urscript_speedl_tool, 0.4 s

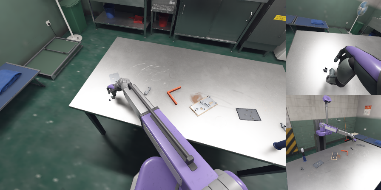R -249 856 587, -25 93 -26, -60 6 80, 10, tips 18 27 104, 18 68 106, 7 36 86, -8 32 78, -18 32 70. Base. Head 17 55. Camera 894, 0 82 57, 100 0 0

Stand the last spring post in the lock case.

speedl(in_tool([-0.026, -0.009, 0.006, -0.16, 0.31, 0.05]), a=5)
rq_move(228)
set_thumb([0.000, 0.000, 0.000])
set_index([0.000, 0.000, 0.000])
set_middle([0.000, 0.000, 0.000])
set_ring([0.000, 0.000, 0.000])
set_little([0.000, 0.000, 0.000])
set_base([0.000, 0.000, 0.000])
set_head([0.00, 0.00])
